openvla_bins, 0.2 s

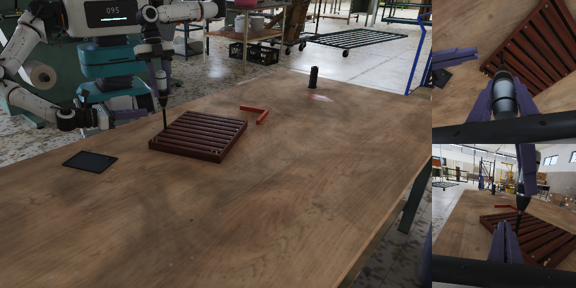R -265 -114 1184, 86 -14 48, 50 41 -77, 2. L -187 -182 1140, 18 97 19, 87 -24 43, 37. Base. Camera 559, 0 -88 -47

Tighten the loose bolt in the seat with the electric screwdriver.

128 128 128 128 128 128 0 128 128 128 128 128 128 1 128 128 128
